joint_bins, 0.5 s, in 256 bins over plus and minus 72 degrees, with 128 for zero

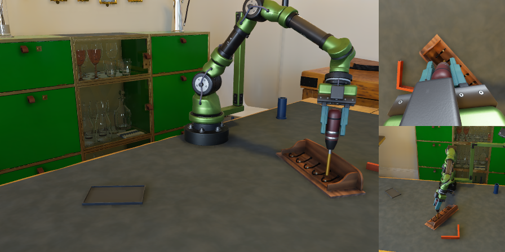R joints -19 31 -18 88 -31 65 57, 498 -22 150, 16 -33 -93, -89 -45 0, 37. Camera 920 -933 443, -71 65 -29, 68 74 0

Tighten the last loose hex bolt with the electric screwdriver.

127 127 128 129 128 128 129 0
